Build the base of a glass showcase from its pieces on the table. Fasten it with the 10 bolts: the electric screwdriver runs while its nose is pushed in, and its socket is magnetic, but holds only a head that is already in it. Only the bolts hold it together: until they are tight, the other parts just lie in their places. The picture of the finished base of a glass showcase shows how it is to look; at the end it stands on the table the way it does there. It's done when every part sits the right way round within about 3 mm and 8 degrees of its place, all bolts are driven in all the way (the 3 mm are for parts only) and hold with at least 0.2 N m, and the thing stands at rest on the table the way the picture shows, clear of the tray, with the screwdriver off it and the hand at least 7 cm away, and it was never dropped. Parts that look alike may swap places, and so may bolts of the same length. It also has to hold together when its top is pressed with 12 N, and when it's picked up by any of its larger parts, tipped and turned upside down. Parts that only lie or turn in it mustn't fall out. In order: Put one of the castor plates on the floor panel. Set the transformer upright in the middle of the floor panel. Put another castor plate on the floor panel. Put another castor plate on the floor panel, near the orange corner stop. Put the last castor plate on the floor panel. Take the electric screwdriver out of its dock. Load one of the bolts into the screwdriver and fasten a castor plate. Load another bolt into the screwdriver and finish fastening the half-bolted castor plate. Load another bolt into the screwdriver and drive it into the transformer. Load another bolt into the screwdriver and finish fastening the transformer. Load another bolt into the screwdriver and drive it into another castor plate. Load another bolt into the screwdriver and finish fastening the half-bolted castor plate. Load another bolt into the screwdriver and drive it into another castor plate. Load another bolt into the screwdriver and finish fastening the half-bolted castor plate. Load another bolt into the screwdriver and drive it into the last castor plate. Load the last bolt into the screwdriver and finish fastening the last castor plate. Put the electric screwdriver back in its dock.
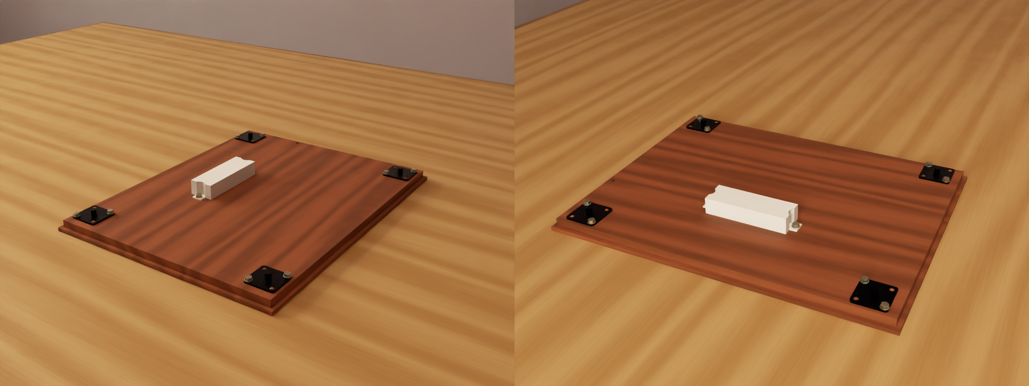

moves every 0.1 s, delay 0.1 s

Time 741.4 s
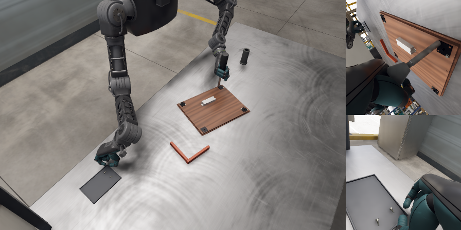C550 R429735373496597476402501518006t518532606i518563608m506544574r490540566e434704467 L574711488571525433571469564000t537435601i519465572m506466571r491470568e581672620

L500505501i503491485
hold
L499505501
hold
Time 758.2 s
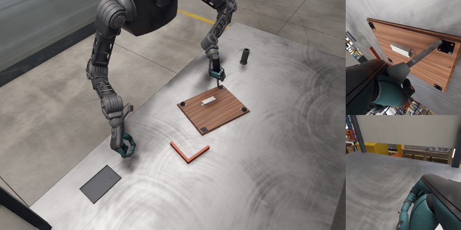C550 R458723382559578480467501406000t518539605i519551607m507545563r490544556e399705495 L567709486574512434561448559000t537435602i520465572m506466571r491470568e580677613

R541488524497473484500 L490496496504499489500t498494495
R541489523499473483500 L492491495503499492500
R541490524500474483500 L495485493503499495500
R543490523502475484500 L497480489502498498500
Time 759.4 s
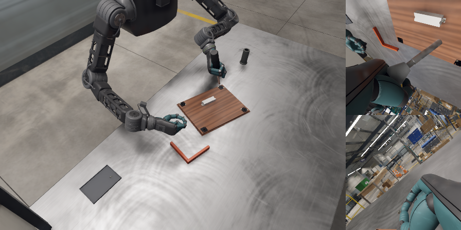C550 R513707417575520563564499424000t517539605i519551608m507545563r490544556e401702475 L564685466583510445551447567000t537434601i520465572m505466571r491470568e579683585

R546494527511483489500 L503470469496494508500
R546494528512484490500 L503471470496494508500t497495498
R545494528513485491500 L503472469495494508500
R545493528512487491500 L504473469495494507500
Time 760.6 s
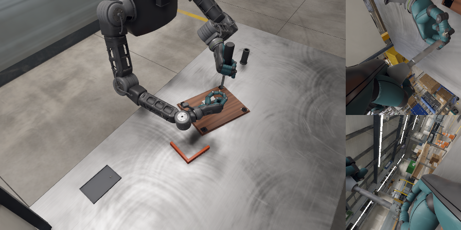C550 R553697448542475587590498456000t517539605i519551608m507545563r490544556e440706471 L567661439589521459546468583000t537435602i519465572m505466571r491470568e571677551

Lm501490483
Rt501504498
R500500500
Lt497494496
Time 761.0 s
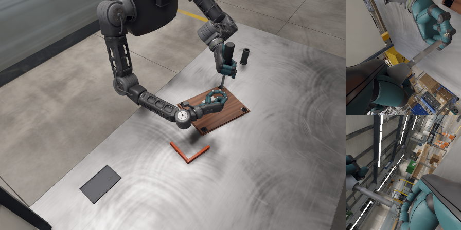C550 R553696449542476587590498456000t517539605i519551608m507545563r490544555e440706471 L567661439588521458546469583000t537435602i519465572m506466571r491470568e571677551

hold
hold
Lt497495497
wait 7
Lm500490483
L498499499500504501500
L496499497500510501500
L494499494500518501500
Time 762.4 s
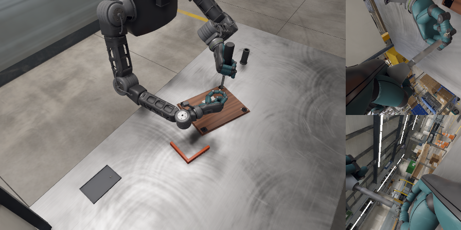C550 R553696449542476587590498456000t517539605i519551608m507545563r490544555e440706471 L566661438588521457548469582000t537435602i519465572m505466571r491470568e571677552

L493499492500527501500
L493499492500528501500
L495498493500522501500
L497498495500514501500
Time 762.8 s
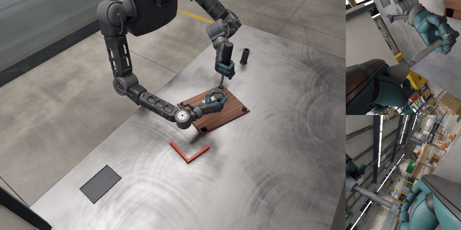C550 R553696449542476587590498456000t517539605i519551608m507545563r490544556e439706471 L563661435569521431572469562000t537435601i519465572m505466571r491470568e578674559

hold
hold
hold
hold
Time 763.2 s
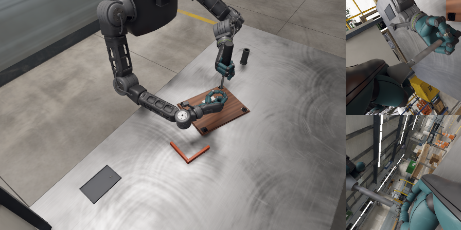C550 R553696449542476587590498456000t517539605i519551608m507545563r490544555e439706471 L561661433560521423579469553000t537435601i519465572m505466571r491470568e580672561

Lm501490483
hold
L500499499501500500500
hold
hold
Lt497496498
Li503491484
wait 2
Lt498495498
hold
L500501501m500490483
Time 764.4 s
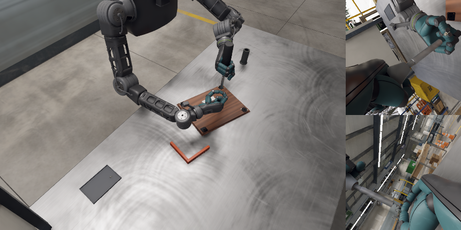C550 R553696449542476587590498456000t517539605i519551608m507545563r490544556e440706471 L561661433560521423579469553000t537435602i520465572m506466571r491470568e580672560

L499503502t497495497i502491484
L498506503
L498506503
L499505503t497494497
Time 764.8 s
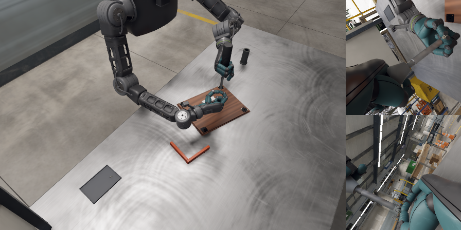C550 R553696449542476587590498456000t517539605i519551608m507545563r490544555e440706471 L561663434560521423579469553000t537435602i520465572m505466571r491470568e580673561

R501499500 L500503502
Rt502504498
Lr499488481
Lt497494496
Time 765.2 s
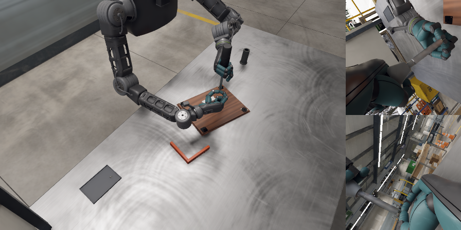C550 R553696449542476587590498456000t517539605i519551607m507545563r490544556e440706471 L561664435560521423579469553000t537435602i520465572m505466571r491470567e580674562

Li501491484
hold
Rt500505498
hold
L500500500
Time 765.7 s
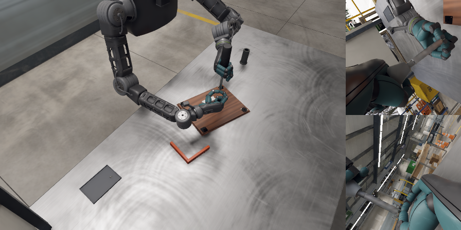C550 R554696449542476587590498456000t518539606i519551607m507545563r490544556e440706471 L561664435560521423579469553000t537435601i519465572m505466571r491470568e580674562

L500502500
L500503500
L500504500
hold
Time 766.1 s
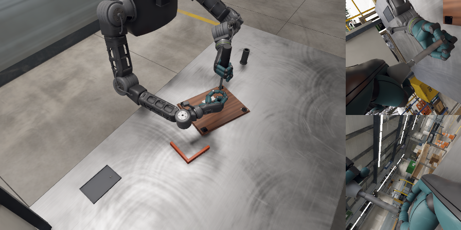C550 R553696449542476587590498456000t518539606i519551608m507545563r490544556e440706471 L561665435560521423579469553000t537435601i519465572m505466571r491470568e580674563

L500502500t497495497
Lm501490483
Li502491484
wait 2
L500498500
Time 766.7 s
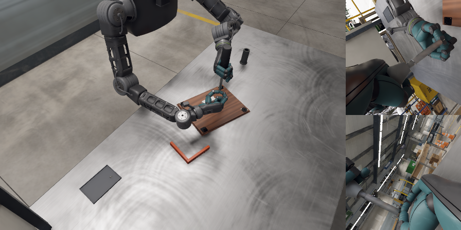C550 R553697449542475587590498456000t517539606i519551608m507545563r490544556e440706471 L561665435560521423579469553000t536435601i519465572m506466571r491470568e580674563

L499496499500501500500t497495498
L498496498500506500500
L497498498500509500500
L499500499500507500500
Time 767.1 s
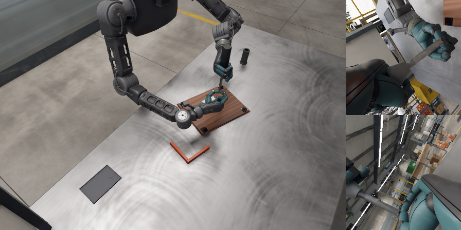C550 R553696449542475587590498456000t517539606i519551608m507545563r490544556e440706471 L560665434558522421581469550000t536435602i519465572m506466571r491470568e581673563

L499502499500504501500
hold
L500502499
Lr499488480
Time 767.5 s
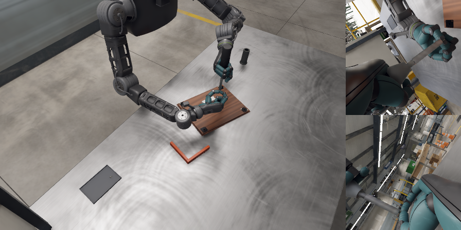C550 R553696449542475587590498456000t517539606i519551608m507545563r490544556e440706471 L559665434552522417584469545000t536435602i519465572m506466571r491470568e582671564

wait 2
Lt498494496
hold
L500500500
L501497500
L502496500500498500500i503492484
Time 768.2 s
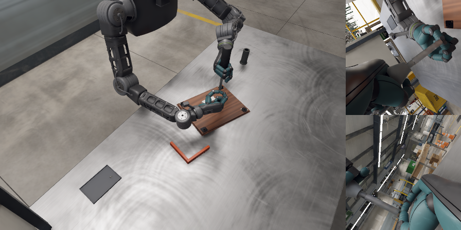C550 R553697449542475587590498456000t517539606i519551608m507545563r490544555e440706471 L559665434552522417584469544000t537435602i519465572m506466571r491470567e582671564

L503497501500493500500
L503498502500489500500m500490483
L502498502499488500500
L502498502499489500500
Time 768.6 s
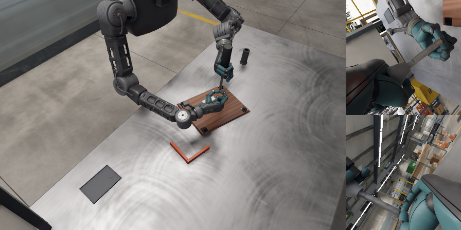C550 R554696449542475587590498456000t517539606i519551608m507545563r490544556e440706471 L561665434560522423579469553000t537435601i520465572m505466571r491470567e581673562

L502500502500492500500
L501501501501495500500i502491484
L501502500r500488481
hold
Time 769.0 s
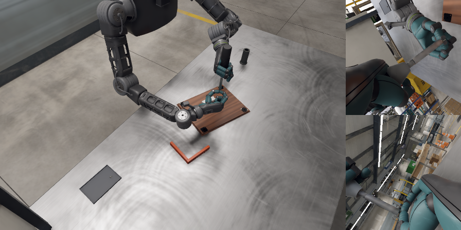C550 R554696449542476587590498456000t517539606i519551608m507545563r490544556e440706471 L562665435568521430573469561000t537435601i520465572m505466571r491470567e578676561

L500501500
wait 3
Li501491484
hold
L501498501
L501496501
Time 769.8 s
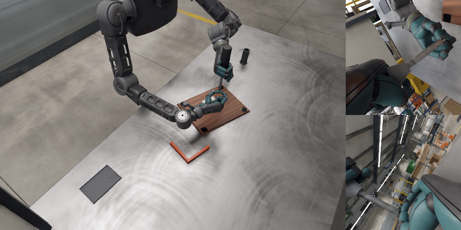C550 R553697449542475587590498456000t517539606i519551608m507545563r490544556e440706471 L562665435568522430573469561000t537435601i519465572m505466571r491470568e578676560

Lt497495497r499488480
L500498500
L500500500
L500501499m501490483
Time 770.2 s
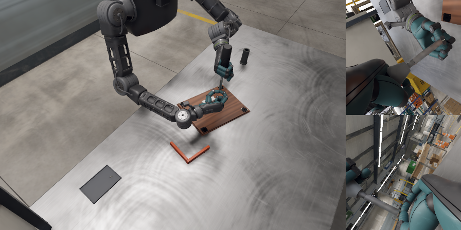C550 R554696449542475587590498456000t517539606i519551608m507545563r490544556e440706471 L562665436568521430573468561000t537435601i519465572m505466571r491470567e578675561

L501501499
L501501500
hold
hold
hold
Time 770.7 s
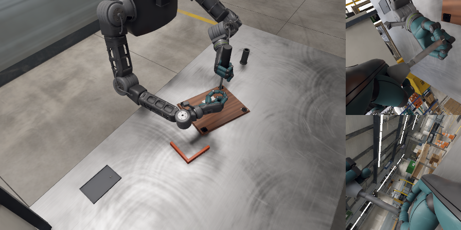C550 R554696449542475587590498456000t517539606i519551608m507545563r490544556e440706471 L562665436568522430573469561000t537435601i519465572m506466571r491470567e578676561

Li502491484
hold
L500499500500501500500
L499497499
L498496498500504500500
L497497497500508500500
L497498497500512500500m500490483
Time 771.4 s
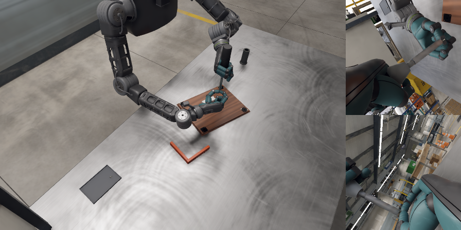C550 R554696449542475587590498456000t518539606i519551608m507545563r490544556e440706471 L561665435566521428574469559000t537435601i520465572m506466571r491470567e578675561

L496499497500513501500
L497499497500511501500
L498501498501508501500
L499501499
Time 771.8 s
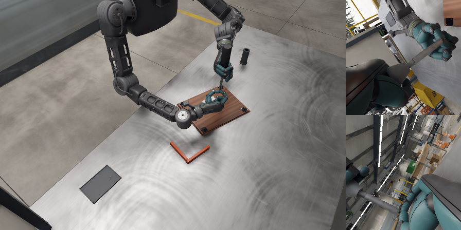C550 R554696449542475587590498456000t518539606i519551608m507545563r490544556e440706471 L560665434554521418583469546000t537435601i520465572m505466571r491470567e582671563

L500501500
L500501500
Rt502505497
hold
L500500500
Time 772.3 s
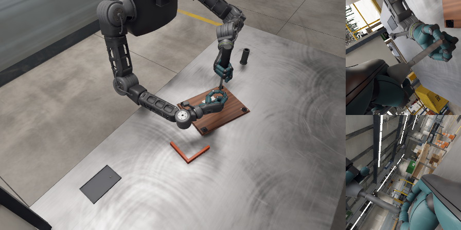C550 R553696449542476587590498456000t518539606i519551608m507545563r490544556e440706471 L559665433551521416585469543000t537435601i520465572m505466571r491470567e583670564

L500500500500501500500
hold
hold
Lr499488481
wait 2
L500500500501498500500
